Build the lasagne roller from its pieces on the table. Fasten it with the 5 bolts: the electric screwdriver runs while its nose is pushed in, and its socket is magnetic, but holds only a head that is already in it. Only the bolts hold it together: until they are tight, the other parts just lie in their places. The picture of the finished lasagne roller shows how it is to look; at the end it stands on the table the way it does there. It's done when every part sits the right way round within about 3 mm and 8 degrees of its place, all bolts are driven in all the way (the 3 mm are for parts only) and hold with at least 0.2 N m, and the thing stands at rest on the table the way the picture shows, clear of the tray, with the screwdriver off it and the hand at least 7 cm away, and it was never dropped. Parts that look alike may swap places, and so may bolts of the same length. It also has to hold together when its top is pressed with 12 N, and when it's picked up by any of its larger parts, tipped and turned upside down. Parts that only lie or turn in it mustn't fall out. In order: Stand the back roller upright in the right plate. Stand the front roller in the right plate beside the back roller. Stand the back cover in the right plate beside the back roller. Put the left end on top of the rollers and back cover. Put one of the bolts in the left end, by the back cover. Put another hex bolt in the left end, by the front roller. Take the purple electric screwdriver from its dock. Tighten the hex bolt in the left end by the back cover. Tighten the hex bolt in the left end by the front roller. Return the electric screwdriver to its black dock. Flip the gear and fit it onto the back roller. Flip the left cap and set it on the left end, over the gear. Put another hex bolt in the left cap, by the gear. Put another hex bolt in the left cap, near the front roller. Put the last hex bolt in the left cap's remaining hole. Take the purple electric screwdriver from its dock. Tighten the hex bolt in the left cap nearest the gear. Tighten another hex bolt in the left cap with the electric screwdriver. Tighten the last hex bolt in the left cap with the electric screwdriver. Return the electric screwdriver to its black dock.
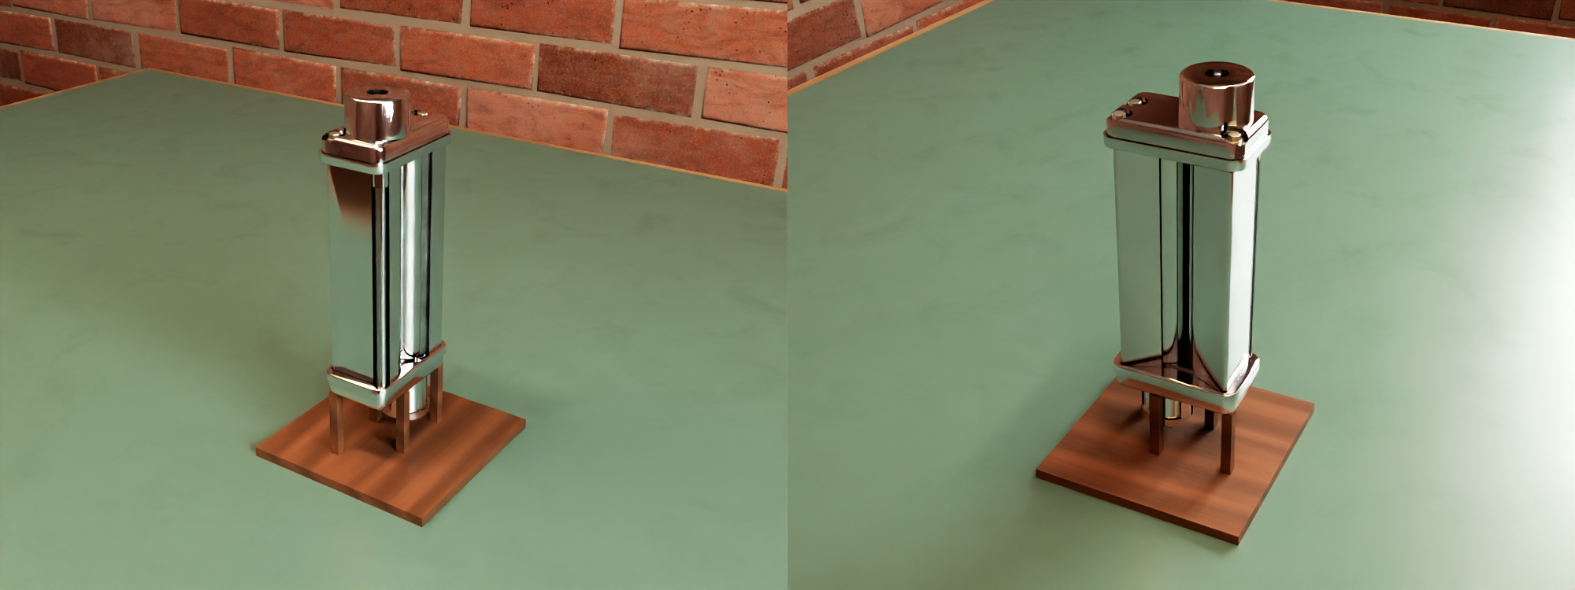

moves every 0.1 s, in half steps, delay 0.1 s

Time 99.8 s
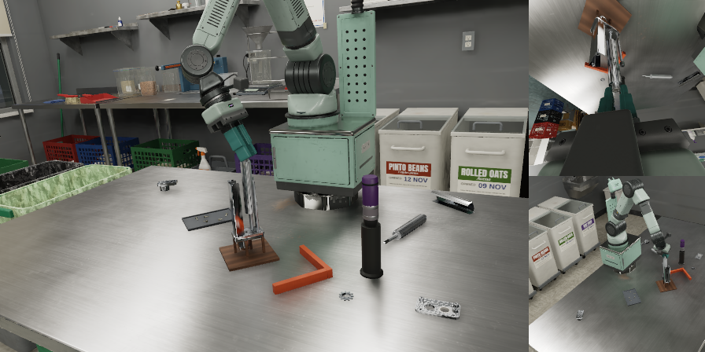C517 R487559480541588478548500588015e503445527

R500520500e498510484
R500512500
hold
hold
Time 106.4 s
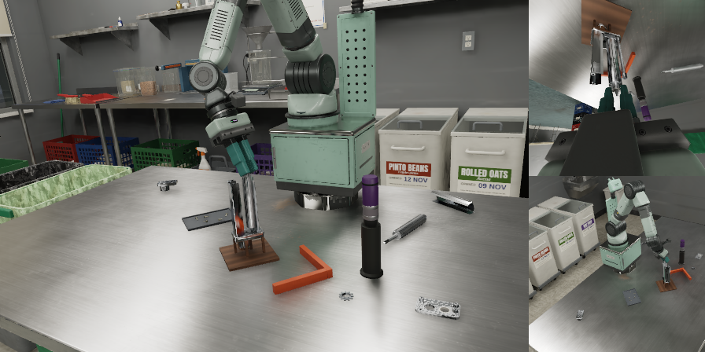C517 R486567479533588465573500568015e502446525

R500502500501514498500
R500502500501514498500
R500504500500510500500
R500504500
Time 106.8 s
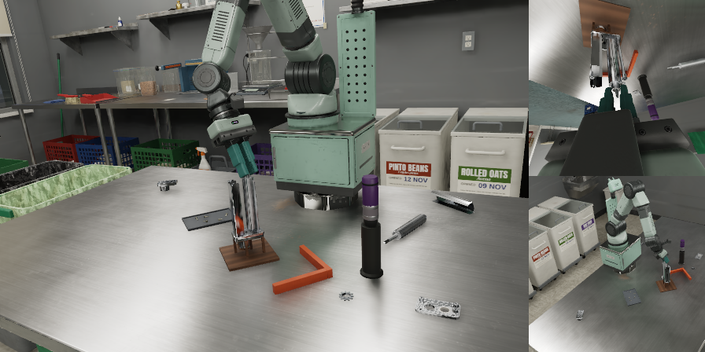C517 R486568479529588462579500561015e502446526

R500504500
R500504500
R500504500
R500504500
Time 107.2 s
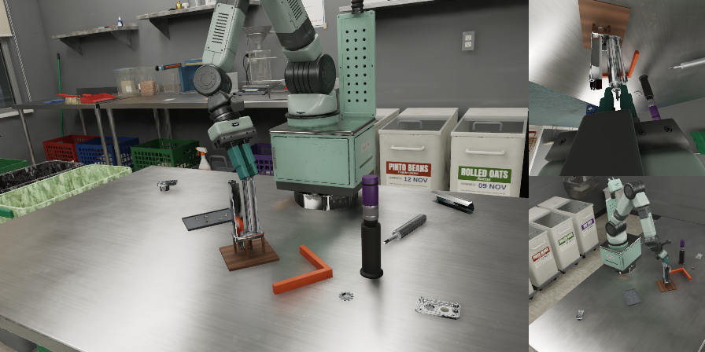C517 R486569479529588462580500560015e501447526

hold
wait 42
R501502498500500500514
R501502498500500500508
hold
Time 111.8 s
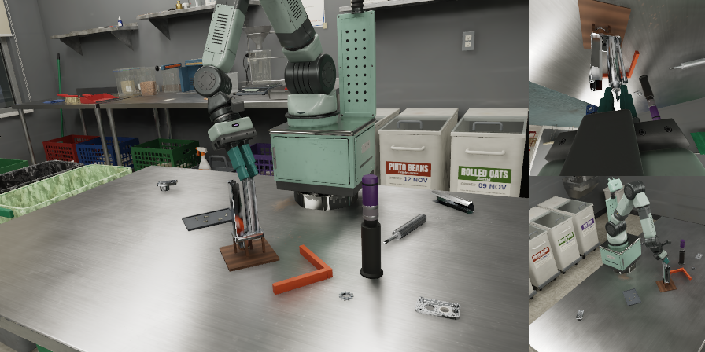C517 R486570479529588462580500560016e501447525

R500500500
hold
hold
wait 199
R500490500
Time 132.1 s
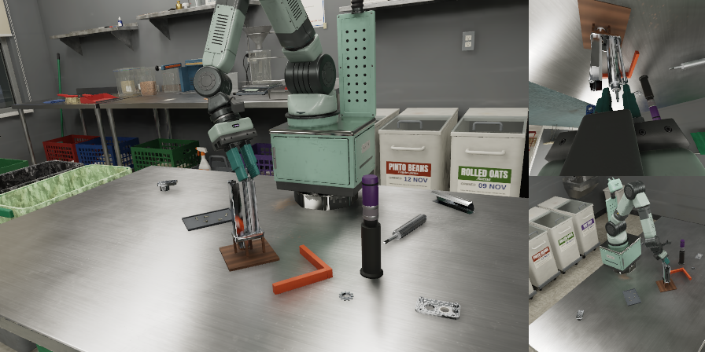C517 R486570479529588462580500560023e501447525

R500476500
R500462500
R500452500
R506454501500498500500
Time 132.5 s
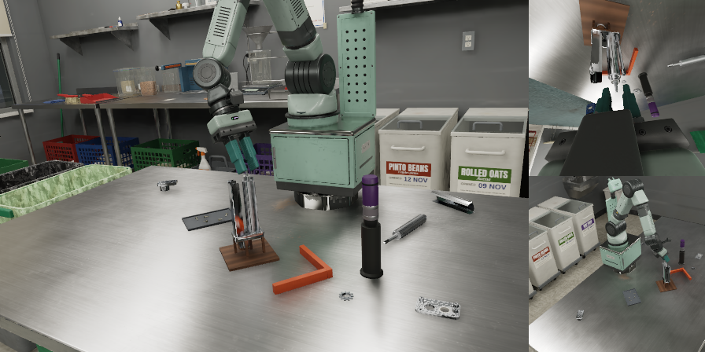C517 R486564479529588462580500560023e504445528

R517466501502494501505
R534486502501488503500
R551504503500482504500
R570518505499474506500
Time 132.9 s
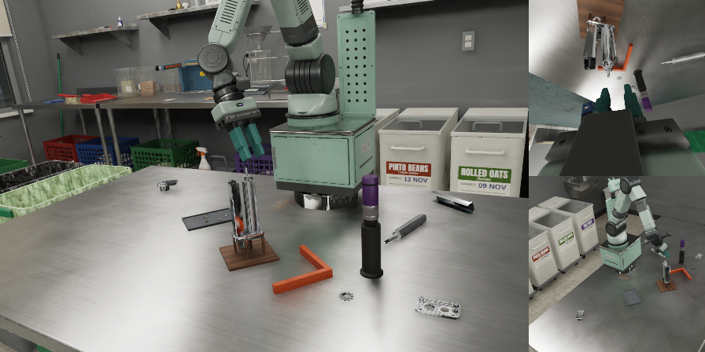C517 R491559479530589464576501565028e509441532

R584528507500468509500
R595534507502466510500
R600534507502464510503
R601534505500462509500
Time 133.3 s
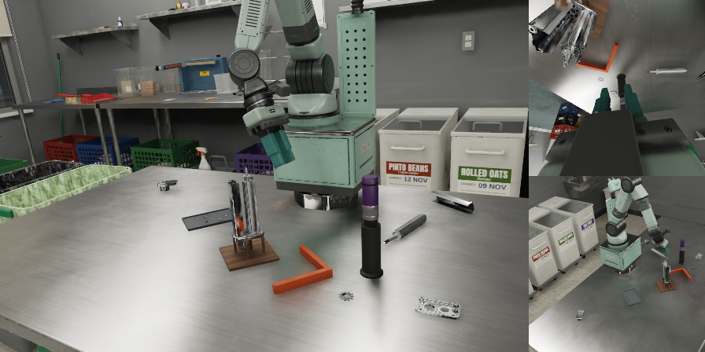C517 R509565480531591472559504580031e513440531

R601536503500462509500
R601536503500460509500
R601534505500460511500
R600536507501458512500
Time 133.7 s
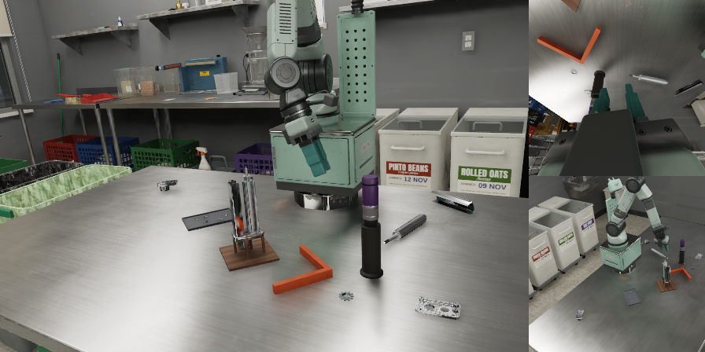C517 R530572481531593481534507594031e518442525

R598536511501458512500
R598540515500458509500
R598542520500458509500
R595540527500460511500
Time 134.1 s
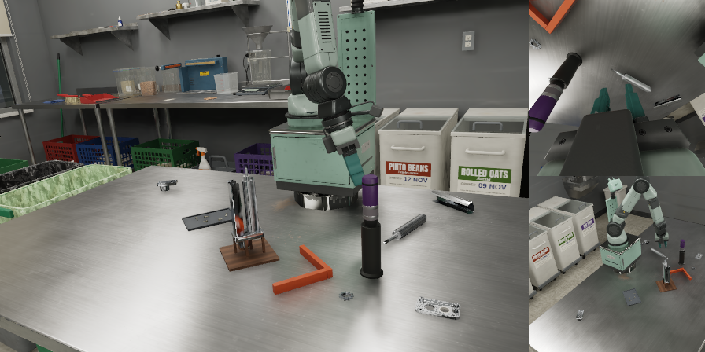C517 R551580484528596491503508600031e526446516

R598538535501458512500
R595538542501458512500
R587538545500460509500
R585538549500460509500
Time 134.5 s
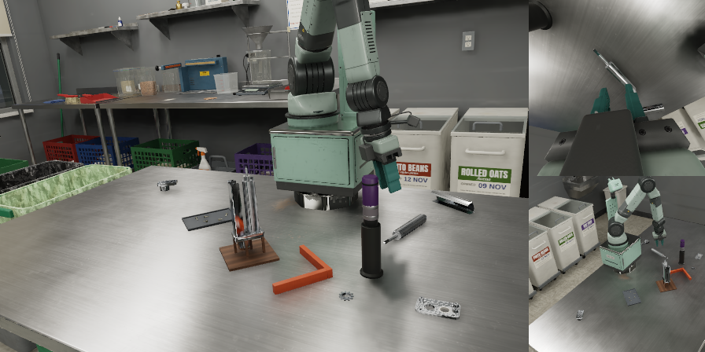C517 R571589491521598499473506596031e542452509

R583538550501460512500
R579538553501460512500
R574536555500462509500
R560536547501468507500
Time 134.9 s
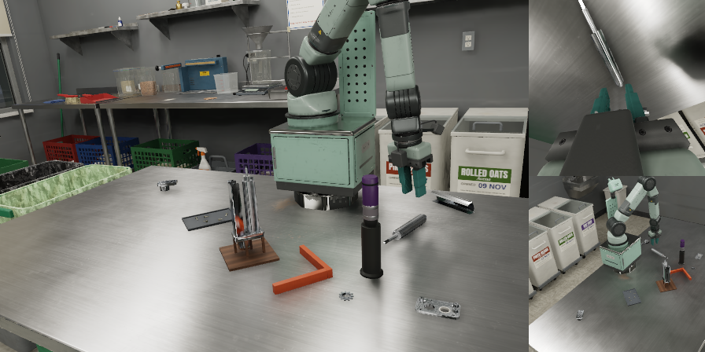C517 R588597502513599505446502584031e565458510

R551538538499474506500
R531542523500484504500
R515544511499492502500
R504540502500496500500
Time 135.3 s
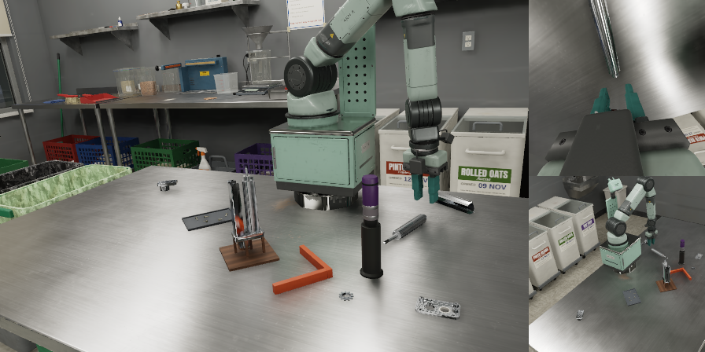C517 R597605509508599507433500574031e580465513

R498528499
R498516499
hold
hold
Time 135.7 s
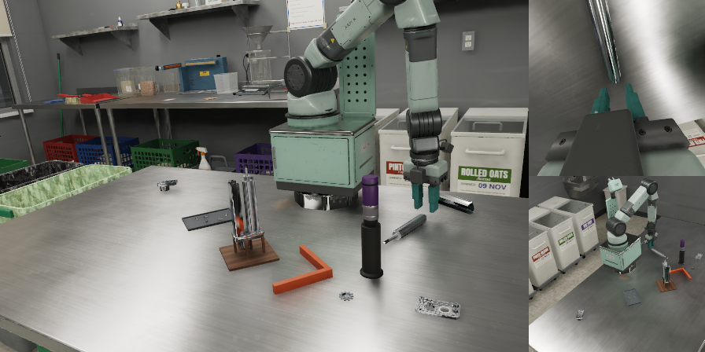C517 R597611509508599507432500573031e580471507

hold
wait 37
R498500499502500501500
R499502497506500505500
R502504496512500512500
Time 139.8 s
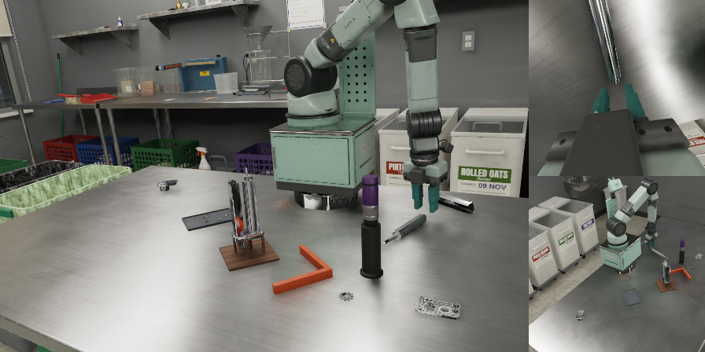C517 R597610509508599508432499573031e580471507

R503504497519500517500
R504504495523498521500
R502504496522500521500
R499506497516500518500
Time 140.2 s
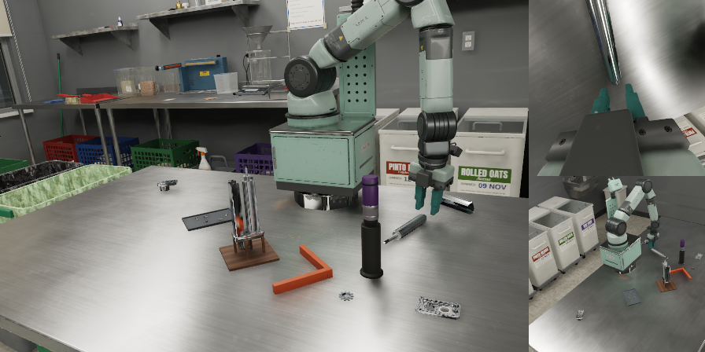C517 R597611508497598520433483572031e594475518

R496512500509500510500
R495518502
R495518502
R496514500
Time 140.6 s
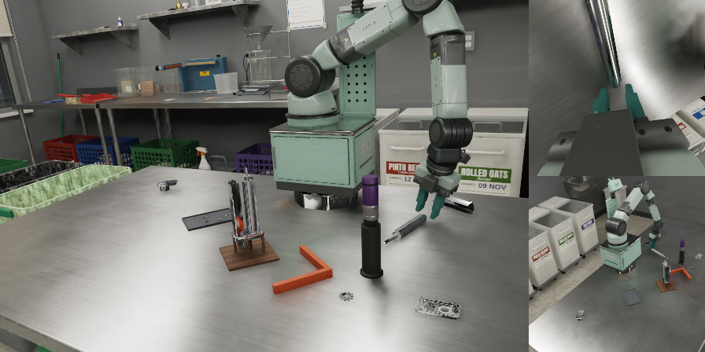C517 R597613508489596527435472570031e600481521

R497510501
R497506501
hold
hold
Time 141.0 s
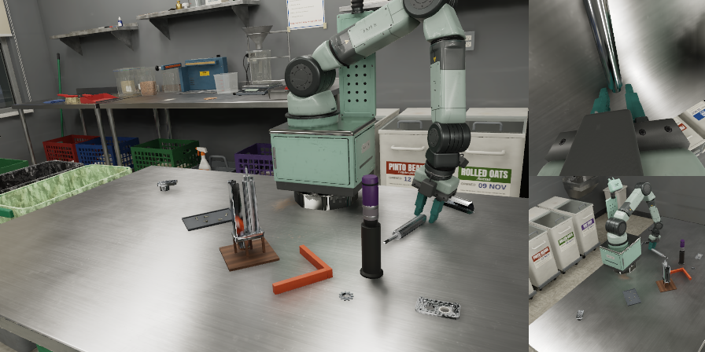C517 R596616508489596527435472570031e600483519

R500500500500500500496
hold
hold
R500500500500500500496
hold
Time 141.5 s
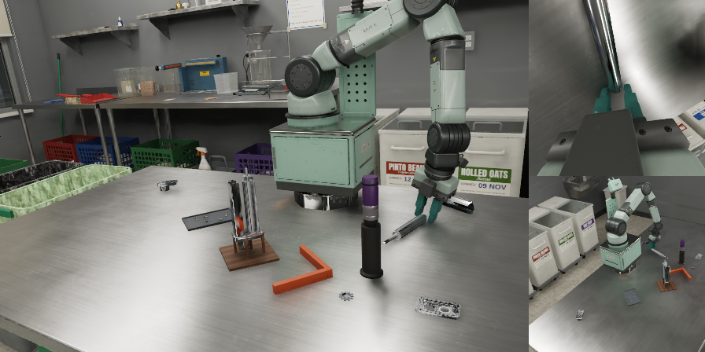C517 R596616508489596527435472570027e600483519

R500500500500500500496
hold
R500500500500500500496
hold
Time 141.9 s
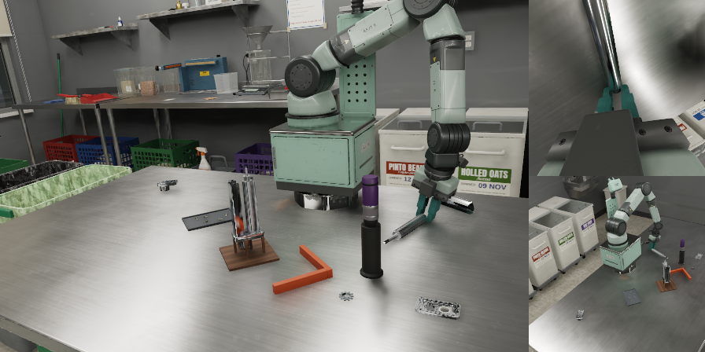C517 R596616508489596527435472570019e600483519

R500500500500500500496
hold
R500500500500500500496
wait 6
R500498500
R500490500501498498500e501494507
R499480497503498499500
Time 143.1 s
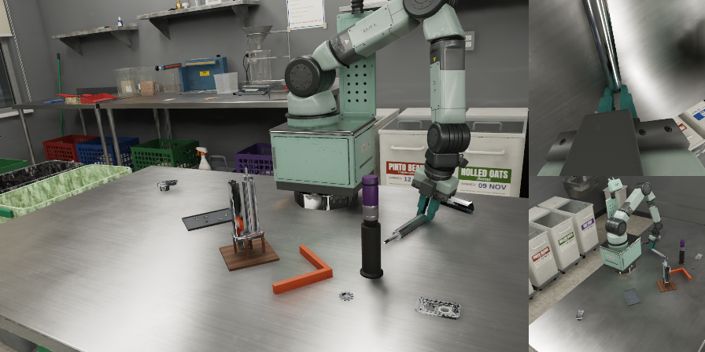C517 R596616508489596527435472570015e600483519

R498468495503496497500
R494454493504494495500
R490442489502492495500
R484438486502492495500
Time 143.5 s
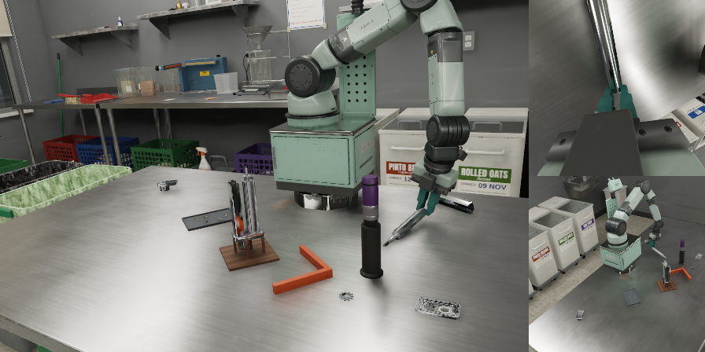C517 R595610507491595529432473568015e597478520

R481438483503492493500
R478438481503490493505
R475442482503490493500
R473444482503492493500
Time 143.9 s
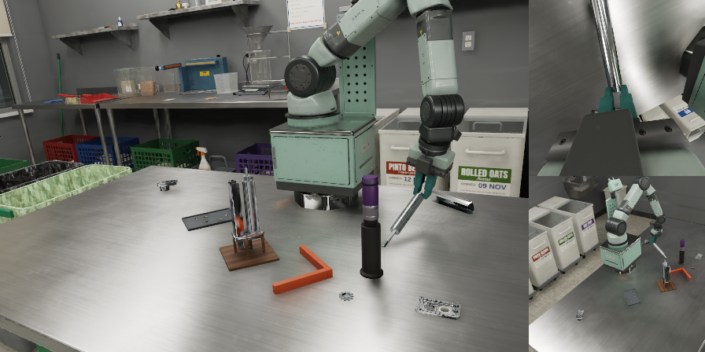C517 R591597504494595531426475563015e590467521

R473446477502494490500
R471448472502494490500
R466454467502494490500
R463456464501494492500
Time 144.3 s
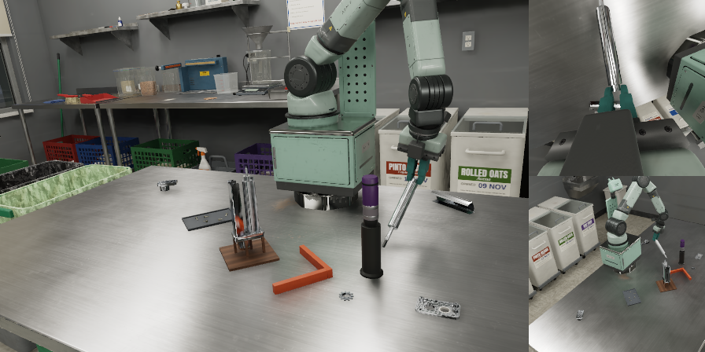C517 R586586499499595532421480558015e580459521

R462460463500494491500
R460464462500494491500
R458468462500496489500
R457472459499496488500
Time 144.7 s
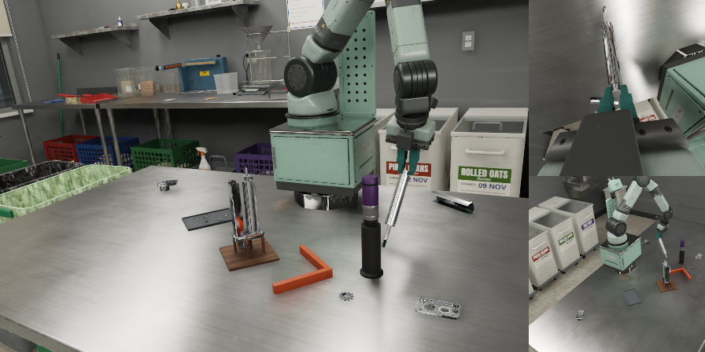C517 R578577492505594533417486554015e570455519

R457474459499496488500e468496484
R461478461498496490500
R466476467497498492500
R474470475499498493500
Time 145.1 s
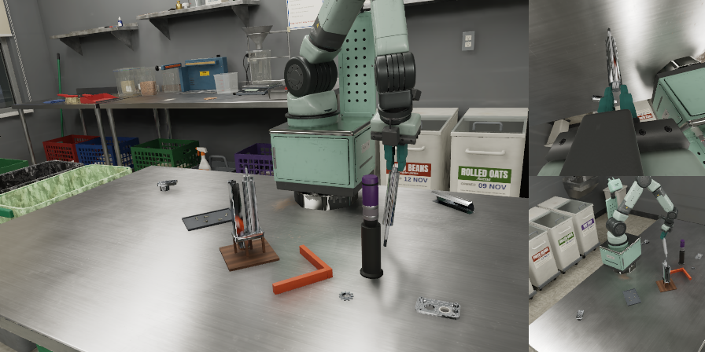C517 R569572483512594532415493552015e563453515

R480466480498498495500
R485466485496500494500
R489472491
R493480497497500497500
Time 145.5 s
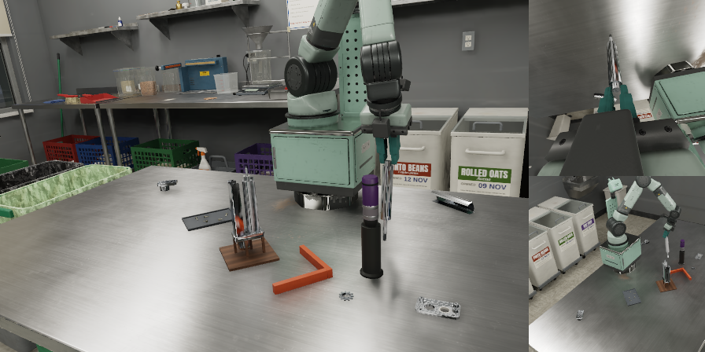C517 R564566479516594531414498551015e558451516

R496488498
hold
hold
hold
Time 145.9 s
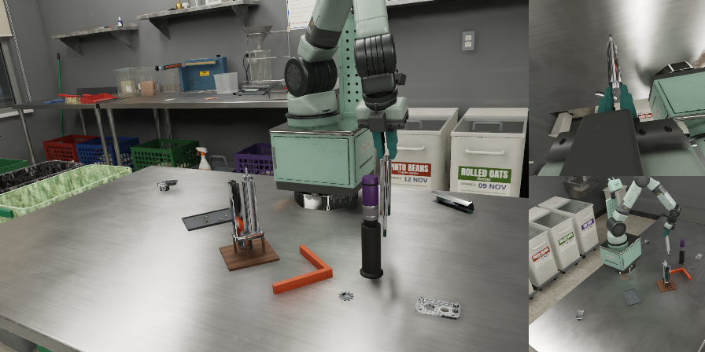C517 R563564479518594529414500551015e556449517

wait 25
R500498500500500500490
R495494498500494500500
R485486495501486503500
R468478492501474503500
R455470489502464501500
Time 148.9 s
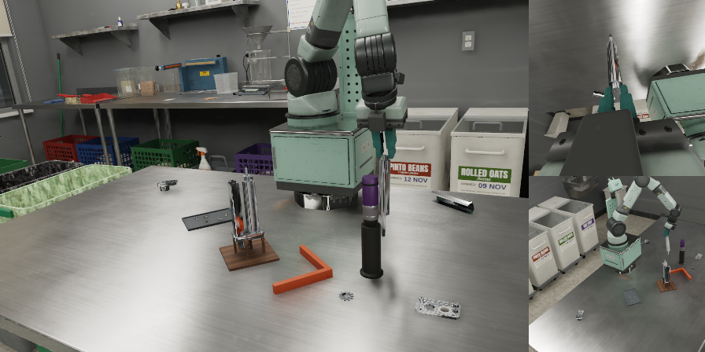C517 R562563478516594531412499547015e556449517

R440462482502452501500
R433458479501446503500
R425454476501442503500
R423452472501438503500
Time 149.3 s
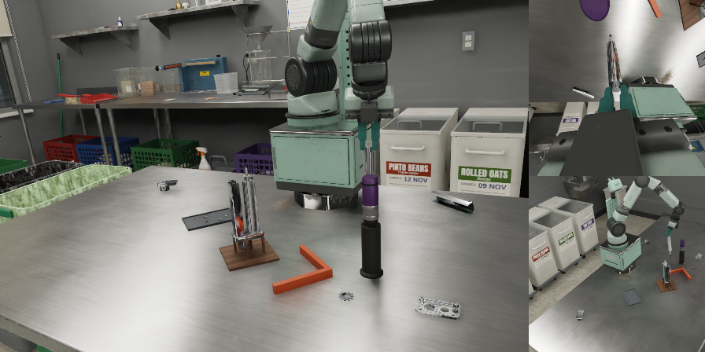C517 R550556475504593535402498517015e553448517

R420452469503438503500
R420456469504440502500
R420456469502440501500e484494502
R423454472501440503500
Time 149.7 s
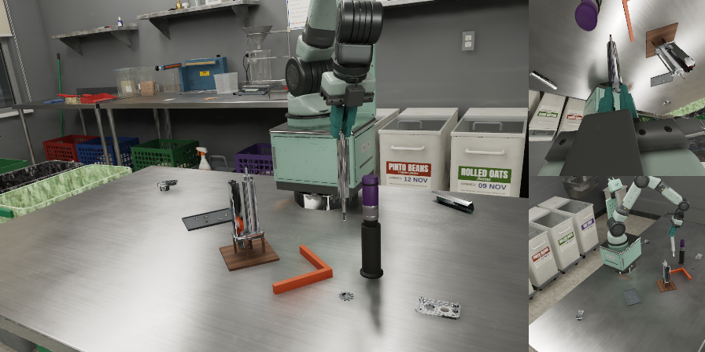C517 R534546469487593535404496473015e548447517

R422452478501438503500
R420452488503438503500
R422452503503440503500
R421452515501438503500
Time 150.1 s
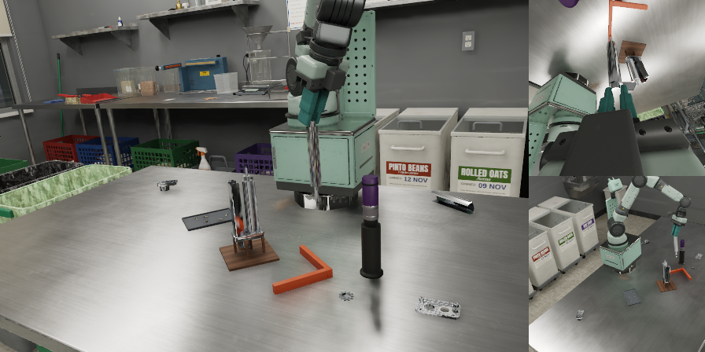C517 R517537465471592527424496435015e543444520

R423452525502438501500
R425452530504440502500
R425452530503440503500
R429452527501440503500
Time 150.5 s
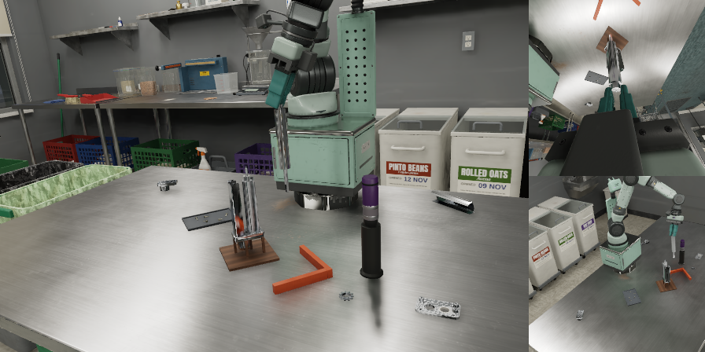C517 R501528470461591514460497408015e537437533

R432454525501440503500
R435454524504442502500
R441458520504448502500
R447462516501456503500
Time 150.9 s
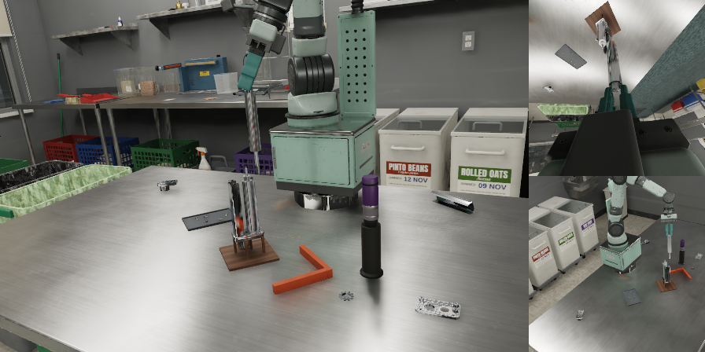C517 R486518475457590497502498400015e531433549

R459470514501464503500
R469476510502472501500
R478490505502480501500
R488508501500490500500
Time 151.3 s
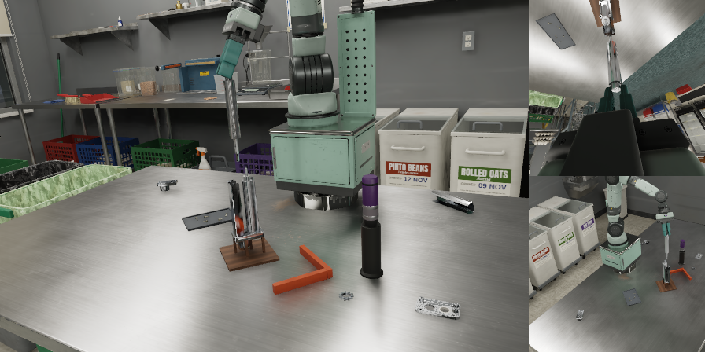C517 R477512478458590486529499404015e529432558

R496518500500496500500
R500518500
R503510499
hold
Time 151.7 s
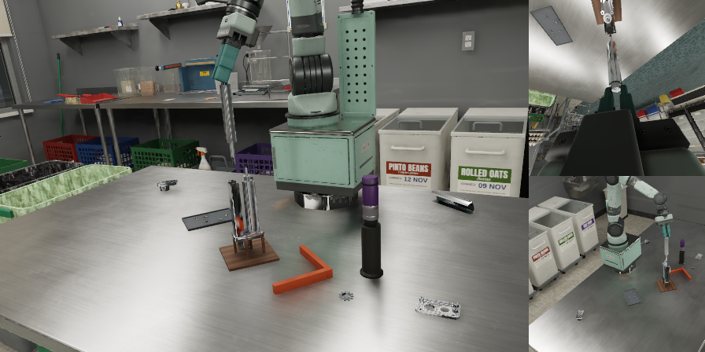C517 R475515478459590484534499406015e529432557

hold
hold
R500498500
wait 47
R502508501
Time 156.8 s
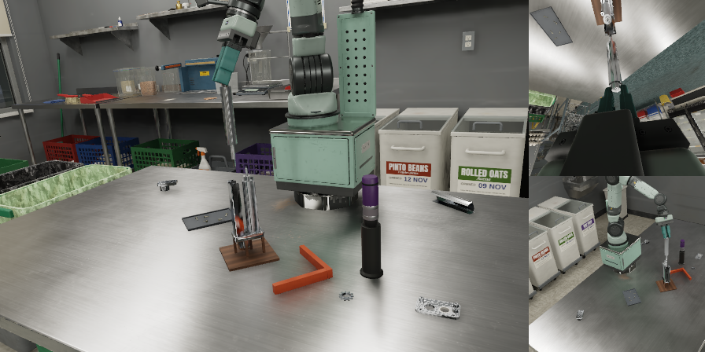C517 R475516478459590484534499406015e529432557

R502520501
R500534500
R500544500
R499552502
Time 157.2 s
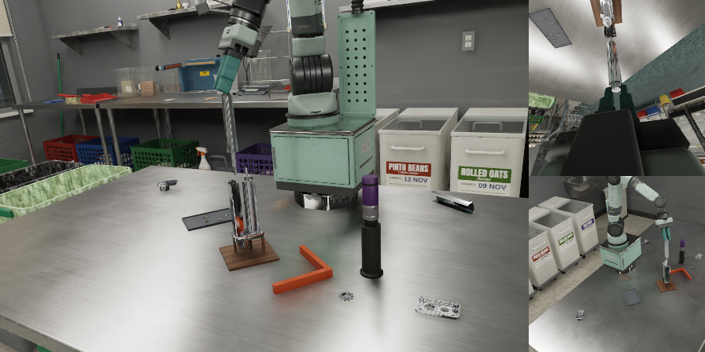C517 R475521478458590484534499406015e529432555

R499554502
R500548500
R503540499
R503532499
